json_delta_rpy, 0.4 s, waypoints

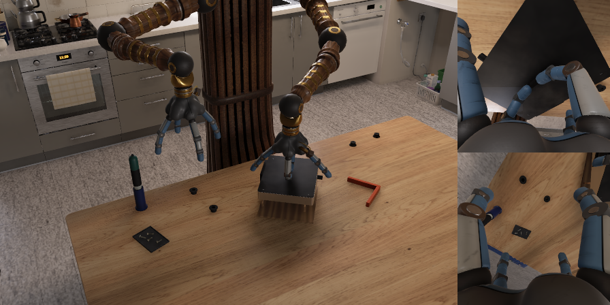R 607 -544 1059, 0 0 -100, 100 0 0, 195, tips 0 -110 179, 109 0 179, 0 109 179, -109 0 179. L 725 -200 885, -1 2 -100, 77 -63 -2, 21, tips 0 20 163, 140 0 162, 0 -21 163, -139 0 163. Base. Camera 1919 -975 1832, -78 35 -51, 43 90 -4

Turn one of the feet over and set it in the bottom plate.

{"right": {"position": {"x": 0.2, "y": 0.5, "z": 0.8}, "thumb": {"thumb_x": 0.0, "thumb_y": 0.1, "thumb_z": 0.0}, "index": {"index_x": -0.1, "index_y": -0.1, "index_z": 0.0}, "middle": {"middle_x": 0.0, "middle_y": -0.1, "middle_z": 0.0}, "ring": {"ring_x": 0.1, "ring_y": 0.0, "ring_z": 0.0}}, "left": {"position": {"x": 0.0, "y": 0.0, "z": 35.0}, "rotation": {"roll": -0.1, "pitch": -0.3, "yaw": 0.0}, "grip": 0.13, "thumb": {"thumb_x": 0.0, "thumb_y": 3.2, "thumb_z": 0.0}, "index": {"index_x": 4.8, "index_y": 0.0, "index_z": -4.4}, "middle": {"middle_x": 0.0, "middle_y": -3.1, "middle_z": 0.0}, "ring": {"ring_x": -7.4, "ring_y": 0.0, "ring_z": -5.8}}, "base": {"forward": 0.0, "left": 0.1, "turn_left": 0.0}}
